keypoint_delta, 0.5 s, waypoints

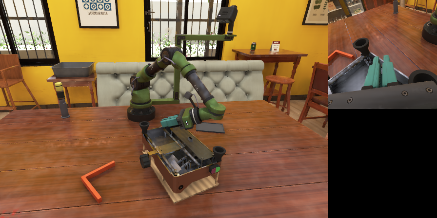R 8 397 728, -89 38 25, 27 0 96, 8. Camera 535, 0 42 91, 100 -1 0

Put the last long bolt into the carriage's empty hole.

R500504500501497508496497492
